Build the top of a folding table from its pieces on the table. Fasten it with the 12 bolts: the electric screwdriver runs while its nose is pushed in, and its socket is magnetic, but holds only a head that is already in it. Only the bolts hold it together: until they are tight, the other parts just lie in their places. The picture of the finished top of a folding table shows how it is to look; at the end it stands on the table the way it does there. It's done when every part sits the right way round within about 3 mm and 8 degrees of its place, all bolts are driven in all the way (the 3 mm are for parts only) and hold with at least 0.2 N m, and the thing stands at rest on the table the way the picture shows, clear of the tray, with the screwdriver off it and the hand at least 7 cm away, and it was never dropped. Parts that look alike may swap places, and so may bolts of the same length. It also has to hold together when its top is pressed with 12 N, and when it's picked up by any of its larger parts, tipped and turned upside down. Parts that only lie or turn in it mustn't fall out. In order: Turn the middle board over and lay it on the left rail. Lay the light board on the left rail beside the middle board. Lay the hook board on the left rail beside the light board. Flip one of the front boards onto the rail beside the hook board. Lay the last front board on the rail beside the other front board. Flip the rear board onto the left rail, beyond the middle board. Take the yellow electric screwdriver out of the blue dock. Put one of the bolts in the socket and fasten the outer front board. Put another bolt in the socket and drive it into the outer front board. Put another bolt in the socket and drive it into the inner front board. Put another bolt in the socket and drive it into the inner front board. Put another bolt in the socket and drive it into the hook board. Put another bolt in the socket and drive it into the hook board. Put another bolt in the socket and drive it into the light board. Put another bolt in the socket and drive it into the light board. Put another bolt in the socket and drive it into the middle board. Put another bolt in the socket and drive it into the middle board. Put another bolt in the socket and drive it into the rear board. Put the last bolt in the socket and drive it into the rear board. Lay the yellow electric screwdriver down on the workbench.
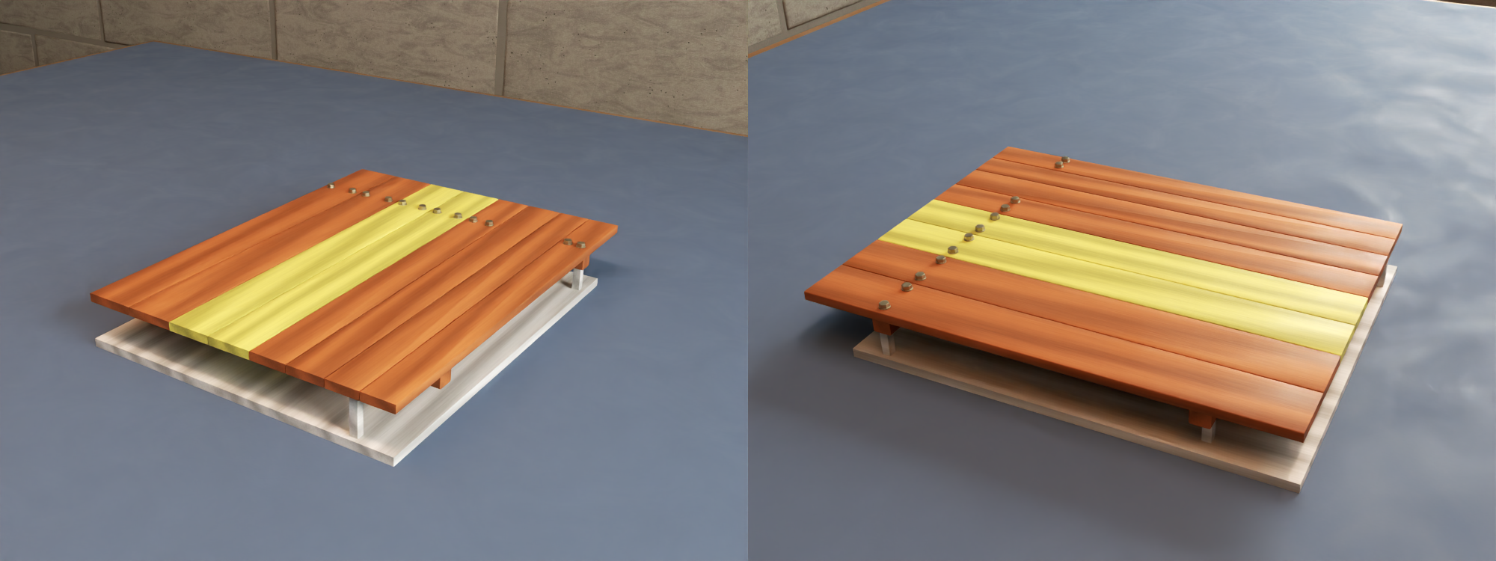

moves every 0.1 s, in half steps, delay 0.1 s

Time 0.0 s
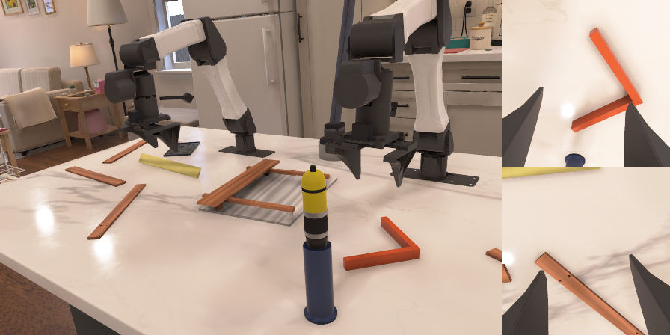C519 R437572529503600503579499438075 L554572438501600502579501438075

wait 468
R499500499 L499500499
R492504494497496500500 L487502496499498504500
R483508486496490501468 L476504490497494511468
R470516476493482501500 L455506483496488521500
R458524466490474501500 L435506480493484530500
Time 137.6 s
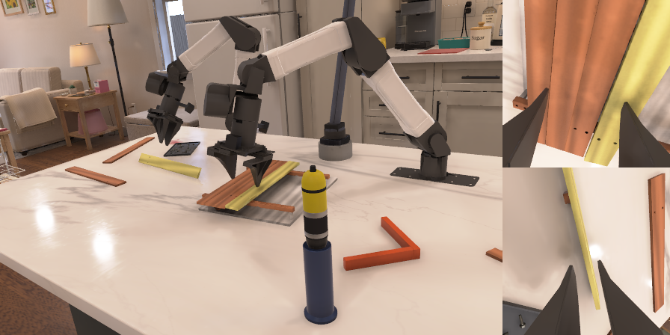C519 R424582580462581455442441443022 L492587486486599495586510450066

L504528499503502494500
hold
L504530499
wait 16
L504528499
L504526504
L506522506
L506522508504500493500
L507524513
L510522516506502494500
L510522518507502493500
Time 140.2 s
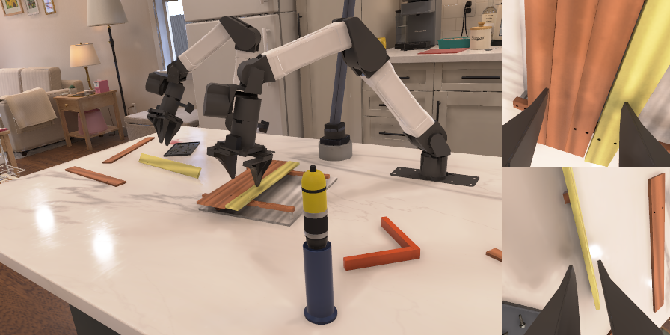C519 R424582580462581455442441443022 L492587487486599496586510449066

hold
L510522516
L507518507503500494500
L507520501500500494500
L506520503
hold
L506518506501500496500
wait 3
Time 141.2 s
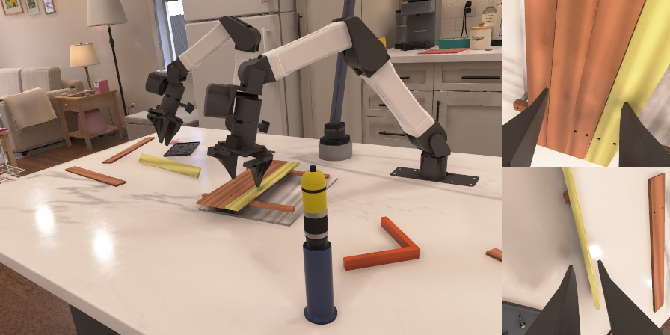C519 R424582580462581455442441443022 L492588487486599496585510449066

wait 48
R499506501
R496514496
R492526492
R489538483500500497500
R487542479
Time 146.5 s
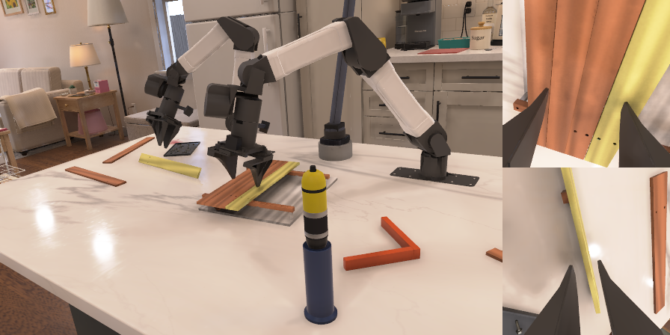C519 R422584578462581455442441443022 L492588487486599496585510449066

R487540479
R490534484500500497500
R492530489
R496524493
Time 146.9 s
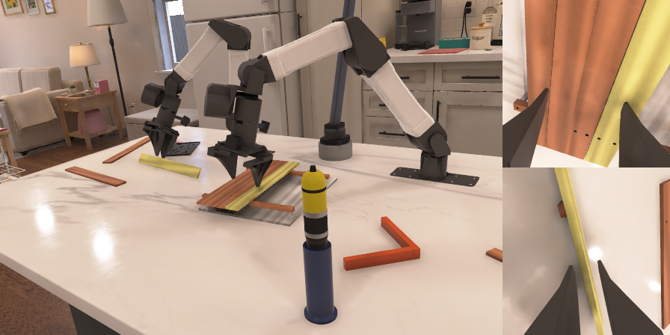C519 R420591575463581455442442443022 L492588487486599496585510449066

R499518493
R499512496
hold
R500506500
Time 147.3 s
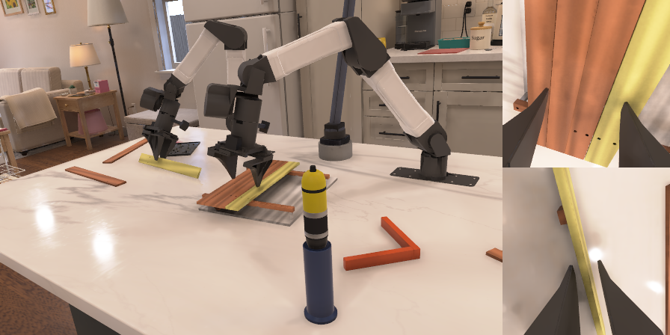C519 R419594574463581455442442443022 L492588487486599496585510449066

hold
R501506501501502499494
hold
R503504500500500497494
hold
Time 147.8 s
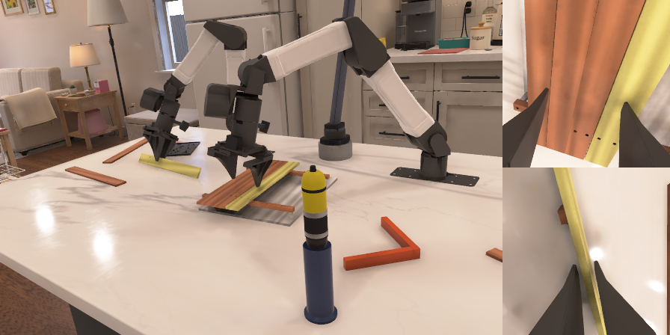C519 R419594574463582455441442443016 L492588487486599496585510449066

R501502499500500500497
hold
R501502499500500500497
hold
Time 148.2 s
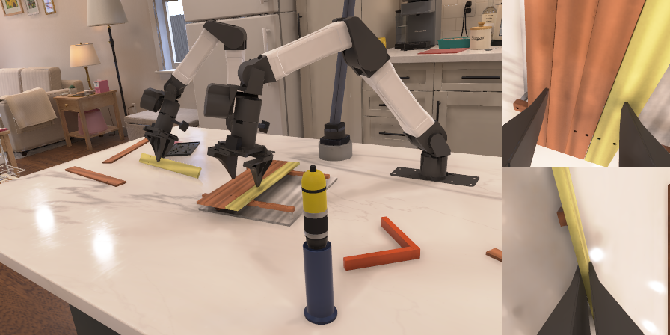C519 R419594574463581455441442444005 L492588487486599496585510449066

hold
R500502500501500499504
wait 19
R500496500
R500488500 L504516501
R500478494500496500500 L503514500
R497464483500490503500 L503510500500500497500
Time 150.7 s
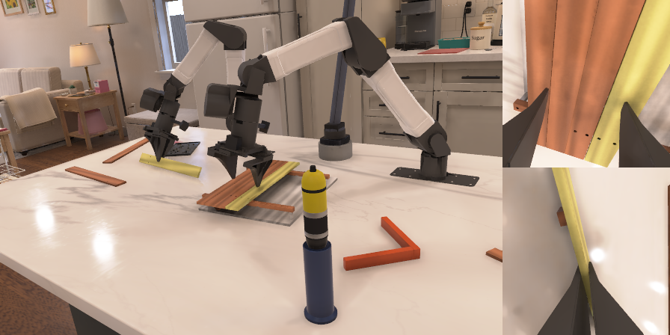C519 R420594574464582455440443444005 L492588487486599496585510449066

R499456465497482503500 L501500501
R504450445494472503500 L501488501500500500500
R514452424492460503500 L503468506504502504500
R521456405490450504500 L507452516510504507500
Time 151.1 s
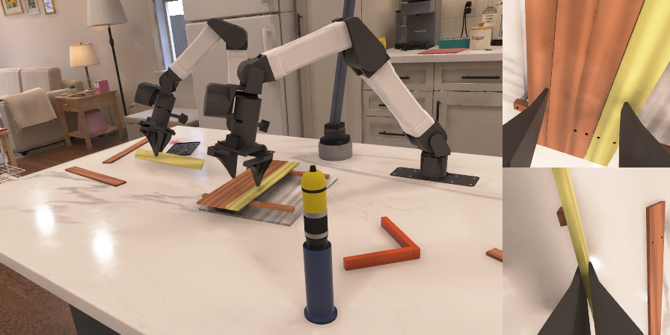C519 R420587568469581450448442438005 L492587487486599496586510449066

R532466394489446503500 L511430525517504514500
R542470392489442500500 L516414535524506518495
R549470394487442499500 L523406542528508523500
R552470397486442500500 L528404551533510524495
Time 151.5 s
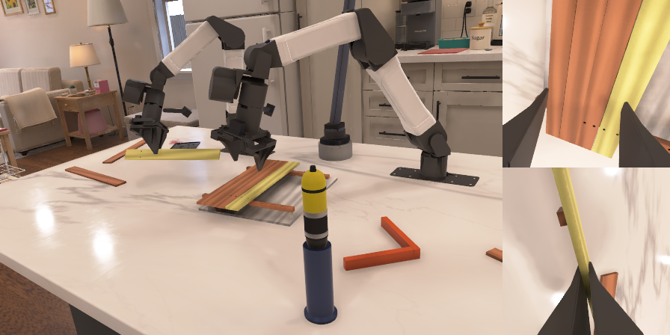C519 R426580548488577437474437427005 L494576492480598508583522449061

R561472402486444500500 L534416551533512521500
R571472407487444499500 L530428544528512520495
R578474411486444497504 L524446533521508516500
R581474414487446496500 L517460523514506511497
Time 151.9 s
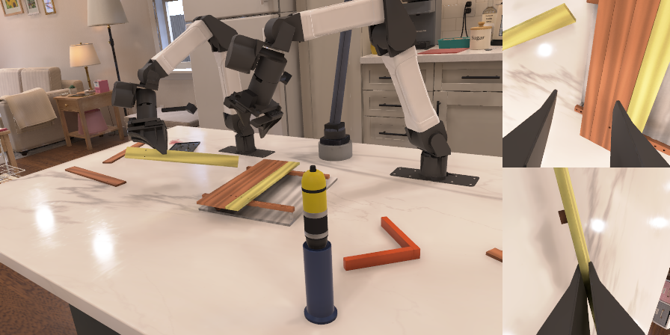C519 R437575529514571432503431428007 L499560501466589530574545450051

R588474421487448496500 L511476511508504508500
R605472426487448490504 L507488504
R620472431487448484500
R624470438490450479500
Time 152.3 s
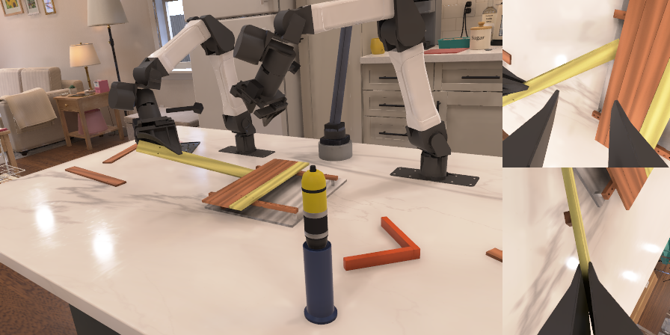C519 R451571514535567435531426440005 L502555504463585537570552451048

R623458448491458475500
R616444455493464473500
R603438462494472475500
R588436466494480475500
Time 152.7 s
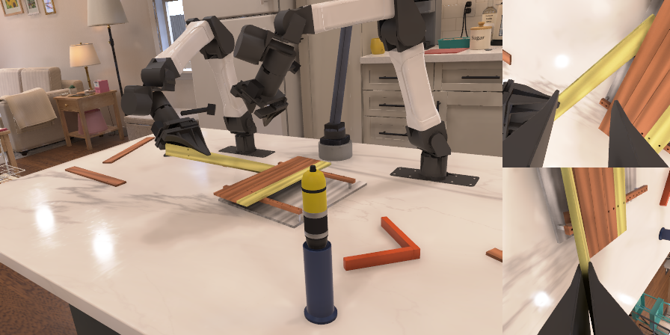C519 R470570503555564447547423456005 L502555504463585537570552451048

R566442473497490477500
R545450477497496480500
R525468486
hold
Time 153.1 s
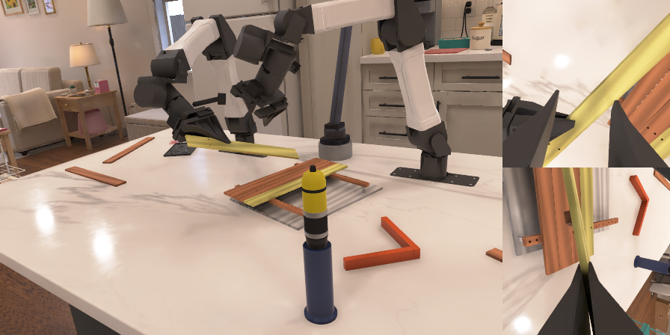C519 R482562498565559452545419462005 L502555504463585537570552451048

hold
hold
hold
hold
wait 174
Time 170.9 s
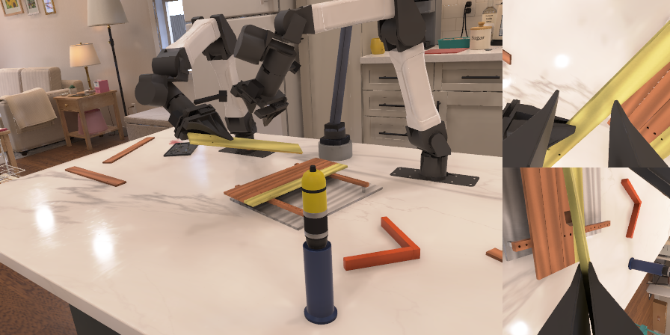C519 R483560497566557451544418463005 L502555504463585537570552451048

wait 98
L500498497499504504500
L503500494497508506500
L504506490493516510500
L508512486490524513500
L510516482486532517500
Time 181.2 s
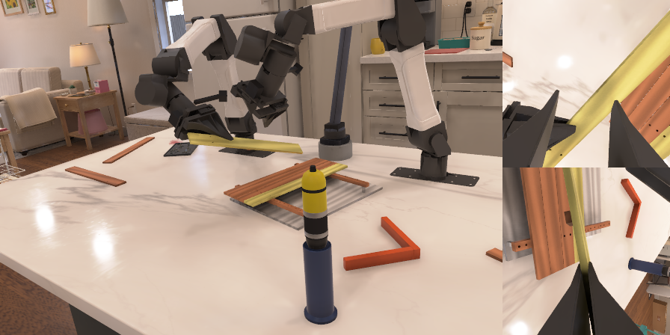C519 R483560497566557451544418463005 L502556503462585537566553446048

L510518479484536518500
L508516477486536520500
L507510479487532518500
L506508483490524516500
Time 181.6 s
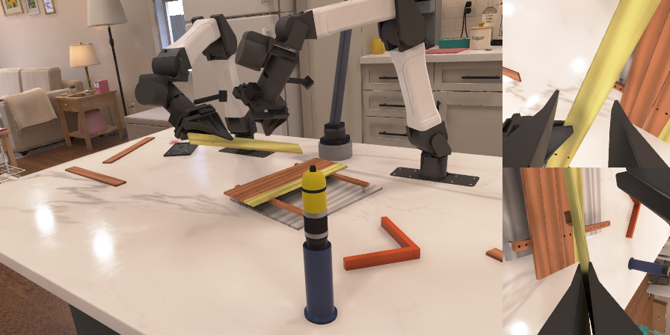C519 R483560497566557451544418463005 L504560499462584538546553428048

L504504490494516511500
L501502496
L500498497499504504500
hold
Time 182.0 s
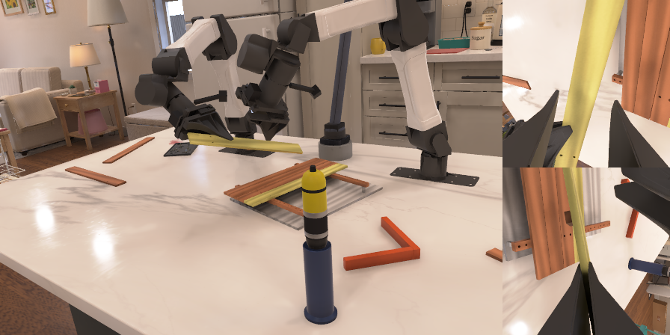C519 R483560497566557451544418463005 L505562497461583538533552421048

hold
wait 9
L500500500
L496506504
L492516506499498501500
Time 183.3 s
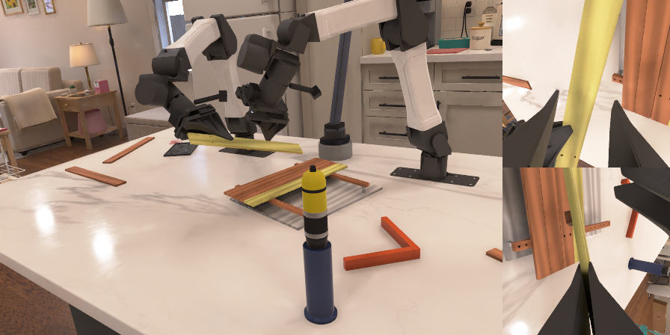C519 R483560497566557451544418463005 L505562497461583539532552421048

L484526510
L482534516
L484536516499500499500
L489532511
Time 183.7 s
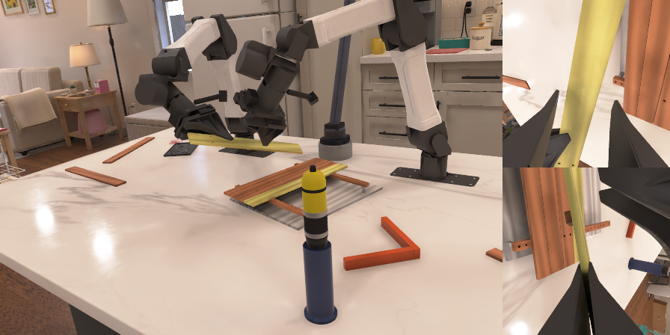C519 R483560497566557451544418463005 L502566499459583538532552420048

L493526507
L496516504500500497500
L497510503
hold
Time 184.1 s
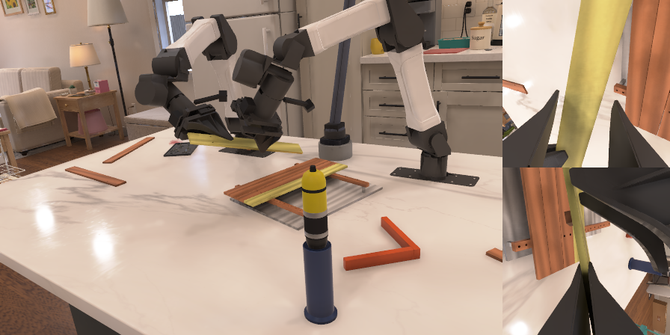C519 R483560497566557451544418463005 L501570501460584537532551420048

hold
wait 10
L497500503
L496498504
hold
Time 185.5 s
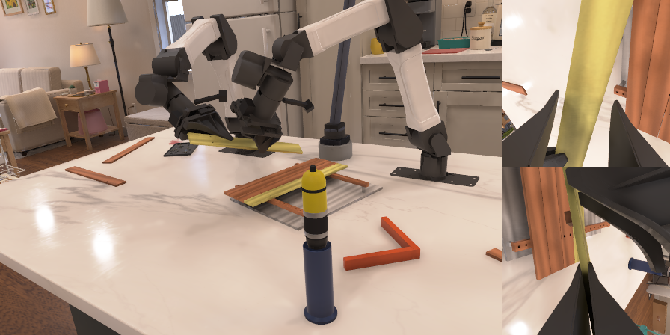C519 R483560497566557451544418463005 L500570501460584538532551420048

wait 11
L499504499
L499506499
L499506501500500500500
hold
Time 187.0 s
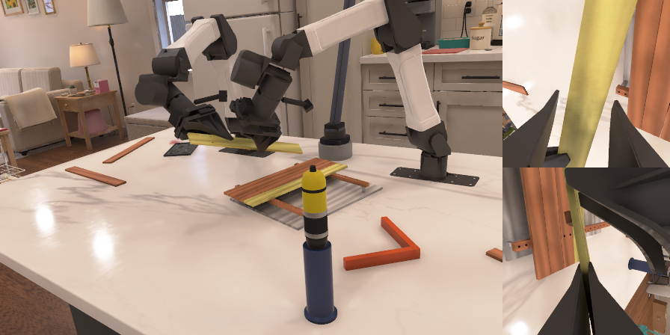C519 R483560497566557451544418463005 L500570501460584538532551420048

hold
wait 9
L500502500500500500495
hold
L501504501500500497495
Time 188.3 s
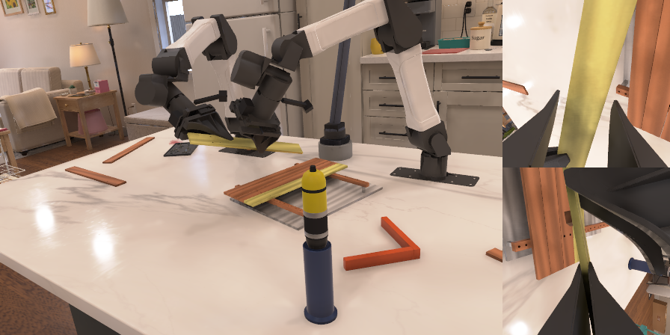C519 R483560497566557451544418463005 L500570501460584538532551420043

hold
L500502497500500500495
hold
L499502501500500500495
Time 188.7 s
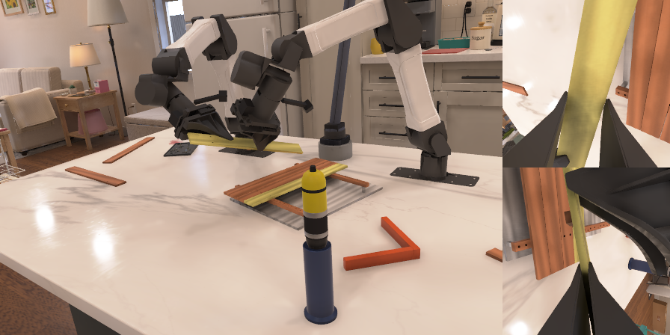C519 R483560497566557451544418463005 L500570501460584538532551420033

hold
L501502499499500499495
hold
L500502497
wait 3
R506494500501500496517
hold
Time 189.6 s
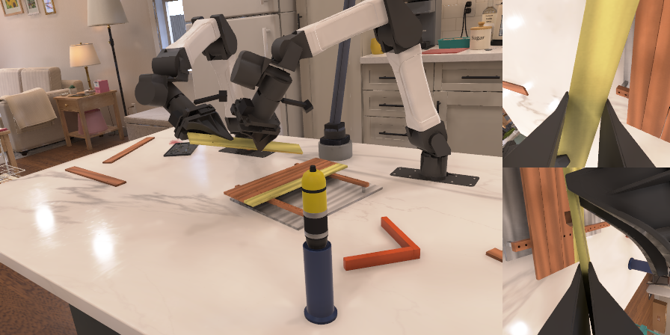C519 R483560497566557451544418463005 L500570501460584538532551420031

hold
hold
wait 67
R503492503 L501504496
R500488508 L503504492
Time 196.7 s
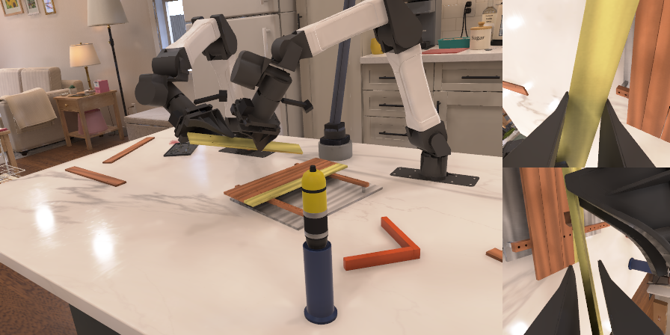C519 R483560498566557451543418462022 L500570501460584538532551420031

R493486516500502497500 L508510489499498496500
R480482523500504500500 L518516482496496493500
R463480528504512501500 L535522473491492483500
R448482530510518501500 L549520467487490476500
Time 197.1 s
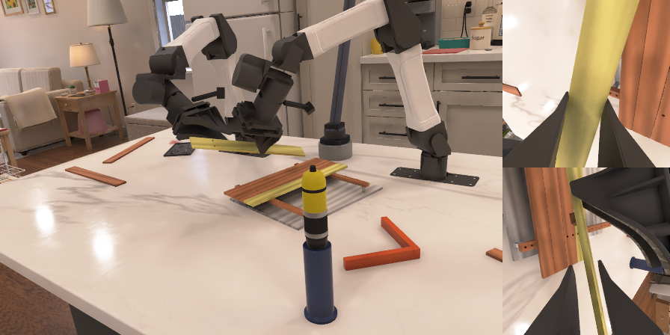C519 R480558501566557451542418460022 L502573498462586535535549420031

R429490526516526501500 L565518463482488467500
R412500523520534500500 L582520460476486462500
R400508521523540500500 L592522459475486458500
R391518521527544499530 L595522459475486458500
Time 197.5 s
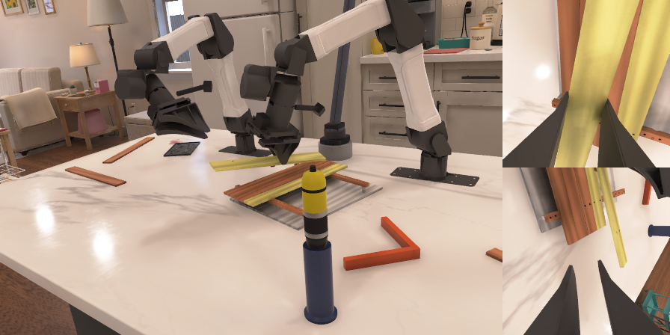C519 R465557505555563445532424444022 L516578491482596520551526418031

R391522524527546496500 L583522465477488460500
R390524528528546494500 L572520473480490466500
R388524535525546494500 L555518482484492476500
R391522541525546494500 L538516487490494484500
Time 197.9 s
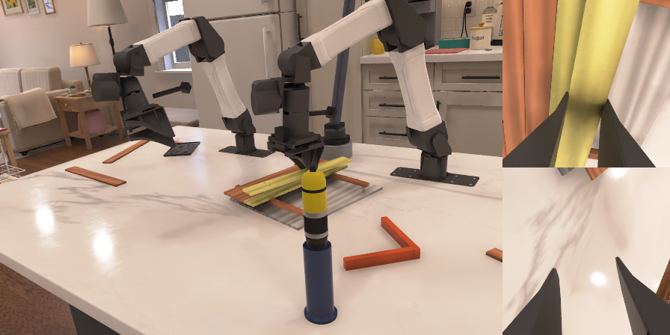C519 R444561510539572443510435425052 L531583484506600504560499420031

R395522551524548493500 L523508494
R398520557524548493500
R402520564524546493500 L504498499499500499500
R405518569523546491500
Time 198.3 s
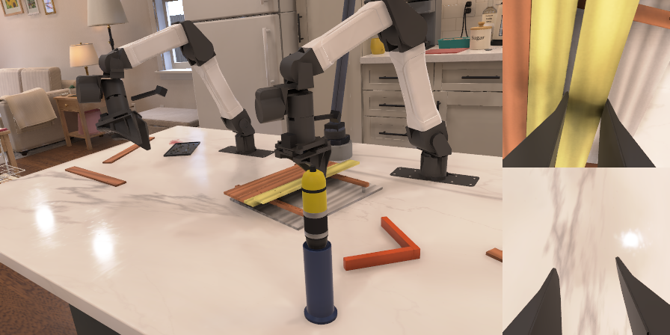C519 R423565520524580445481448417052 L535585483512599502561494421031

R410520574521546490500
R414522578521546490500
R419524584521546490500
R424524588521546490500
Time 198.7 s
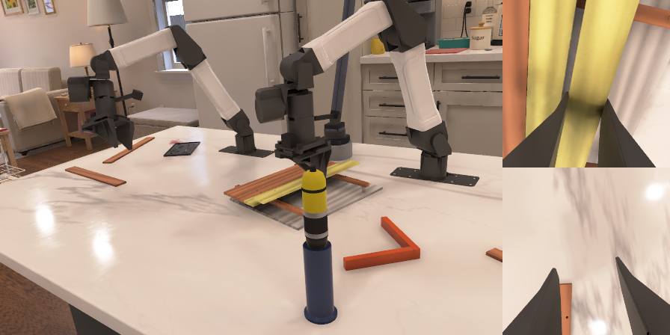C519 R405569535512586451453461421052 L535585483512599501561494421031

R428522592518546490500
R435522593518546490500
R442522598518546490500
R446524599517546489500
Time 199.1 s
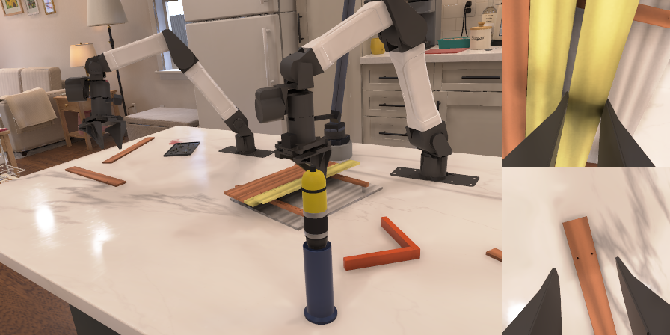C519 R392573553503591460428474436052 L535585483512599501561494421031

R451524603517544489500
R455524605516544490500
R461522608516544490500
R468520609514544489500
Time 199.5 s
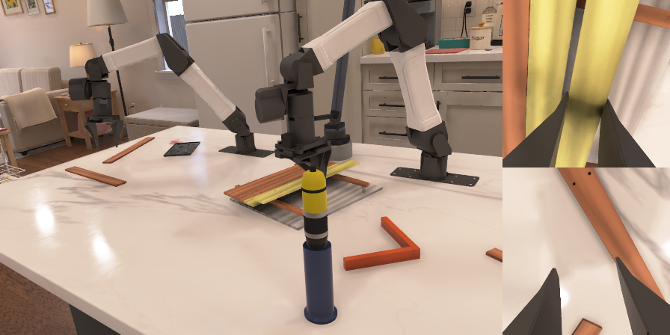C519 R382577573498595470410485459052 L535585483512599501561494421031

R473520612514544489500
R480522613514544489500
R487524615516544490500
R492526613514542489500
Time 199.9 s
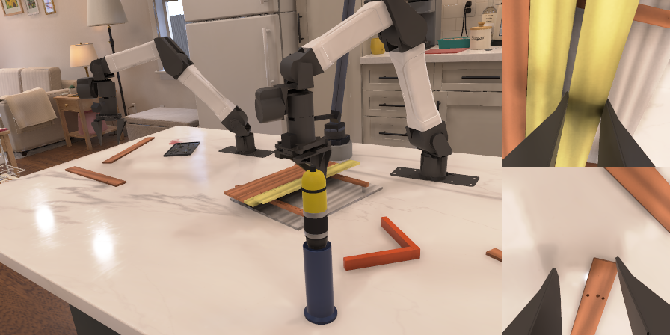C519 R377581595497598480401494487052 L535585483512599501561494421031

R497522610514542489500
R500520607513540490500
R506516596511534492500
R509516582508530492500
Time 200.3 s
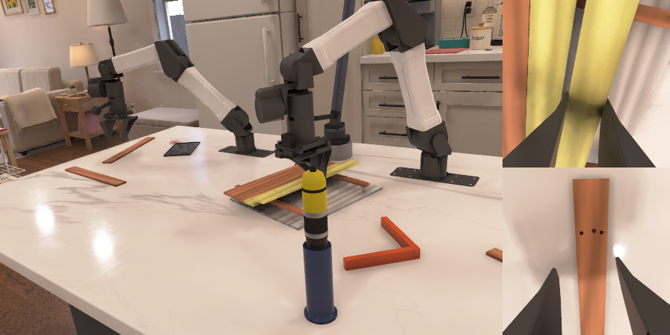C519 R376585616499599489401501515052 L535585483512599501561494421031

R510514561507524493500
R507510544506516494500
R506506525503510494500
R503506511
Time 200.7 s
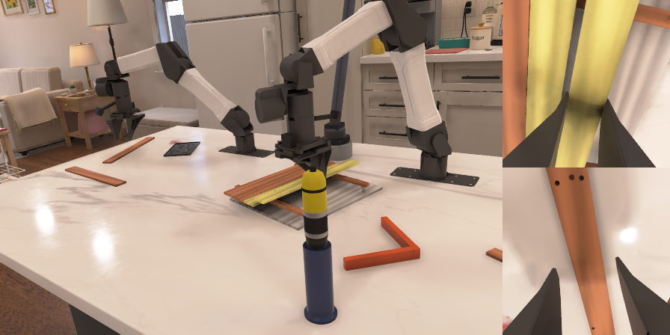C519 R378586627501600494404503528052 L535585483512599501561494421031

hold
hold
hold
hold
hold
R503504503
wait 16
L501500499
L499506501500498500500
L496512501
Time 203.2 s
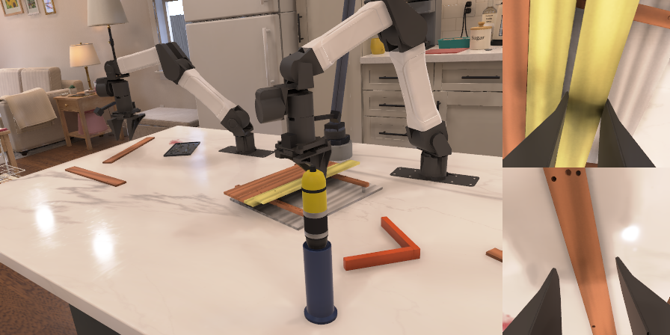C519 R378586627502600494404503529052 L535585484512599501561494421031

L494514503
L496514504
L499510504
hold
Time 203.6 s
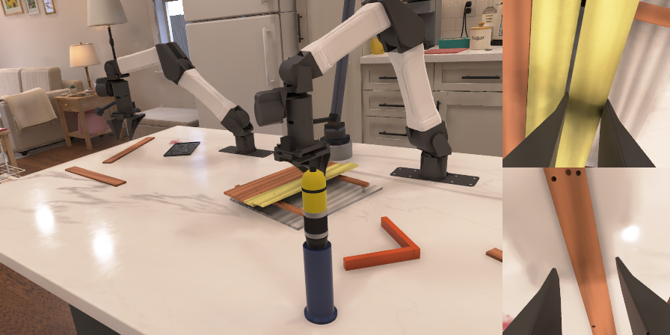C519 R378586627502600494404503529052 L534587484512599501562494422031

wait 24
L500504503501500501500
L499504504
L499504507
L497504503
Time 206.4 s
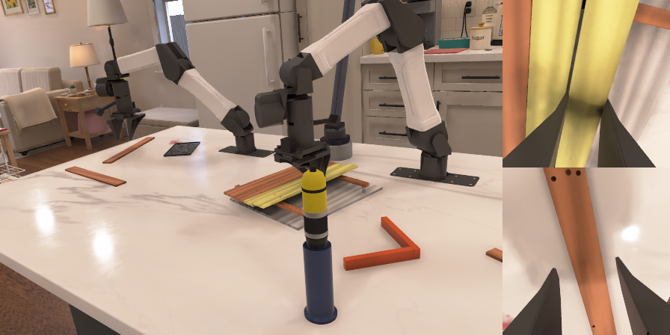C519 R378586627502600494404503529052 L534588484511599502562494421031

L499506501
hold
L499504504
L499504504500500500515
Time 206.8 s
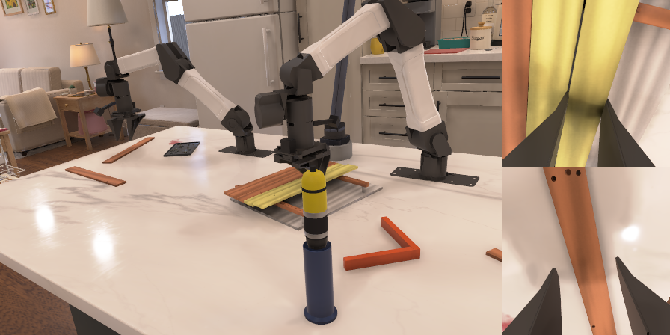C519 R378586627502600494404503529052 L534588484511599502562494421031

L500504503500500500510
hold
hold
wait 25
L490506513507498504525
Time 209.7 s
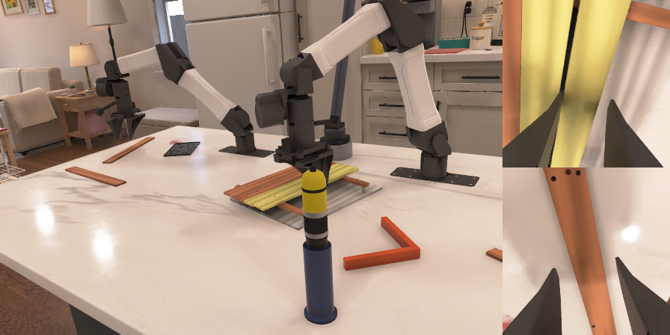C519 R378586627502600494404503529052 L535588483512599499561492421041

L489504514511498508500
L484504516517498514500
L484498513521498516500
L484496507521498516500
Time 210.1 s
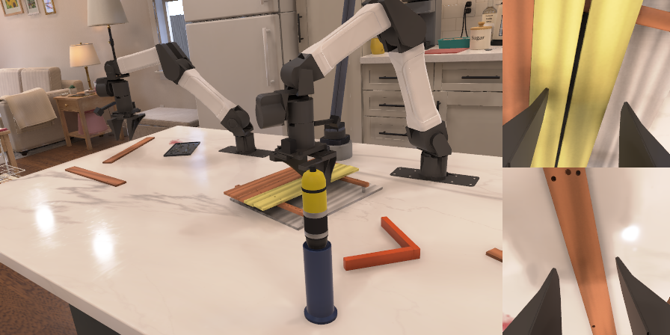C519 R378586628502600494404503529052 L534588485509599505562499422066

L486498503517498514500
L489502503508498511500
L490502504504500507500
L490500507
